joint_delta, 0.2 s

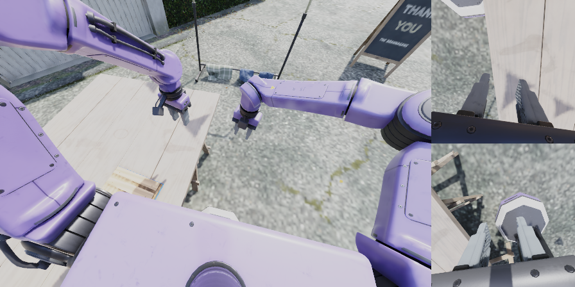R joints 112 15 61 91 93 82 57, 481 -18 957, -6 1 -100, -28 -96 1, 41. L joints 162 6 5 117 4 -53 8, 445 231 1026, 0 -1 -100, 28 96 -1, 41. Torso joints 767. Base. Camera 115 15 1466, 49 11 -86, 22 -97 0

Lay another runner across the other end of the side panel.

R501507498504500500501500 L495497505494502498501500 B439500503
